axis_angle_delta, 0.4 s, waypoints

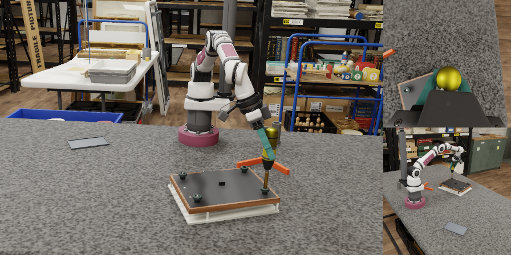R 535 213 178, 4 45 -89, 100 -7 1, 36. Camera 1596 27 608, -94 -3 -33, -5 100 4

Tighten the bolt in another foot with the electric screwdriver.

position: 0.0 0.0 -0.4; rotation: 0.75 0.66 -0.05 0.3; gripper: 0.0
